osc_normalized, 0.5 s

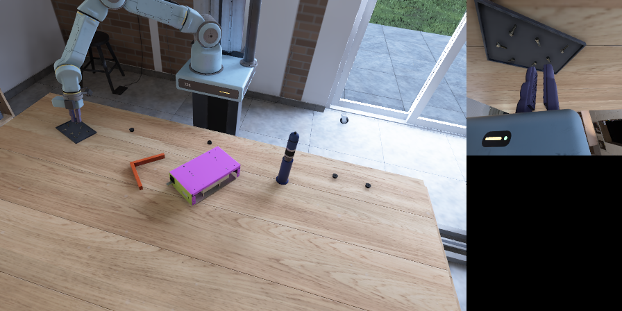R 531 -393 58, 21 4 -98, -23 97 -1, 11. Base. Camera 1325 427 825, -71 -14 -69, -26 96 7

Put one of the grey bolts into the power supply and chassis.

[-0.090, -0.019, -0.118, 0.000, 0.001, 0.062, 0.69, 0.000, 0.000, 0.000]
